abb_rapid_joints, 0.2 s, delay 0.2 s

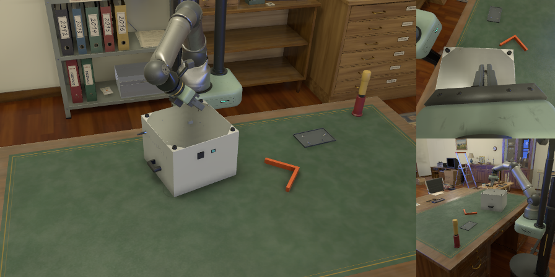R joints 18 40 -14 67 39 107 38, 563 -126 271, -18 66 -73, 94 33 7, 6. Torso joints 431. Base. Camera 1849 -495 1065, -78 25 -57, 29 96 2
MoveAbsJ [17.9,39.5,-14.4,66.7,38.7,106.9,38.0], vmax, fine, tool0;
g_MoveTo 6.0;
Set_torso [431.0];
Set_base [0.0,0.0,0.0];

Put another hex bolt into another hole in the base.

MoveAbsJ [31.7,46.7,-12.6,60.3,54.4,109.5,49.1], vmax, fine, tool0;
g_MoveTo 0.0;
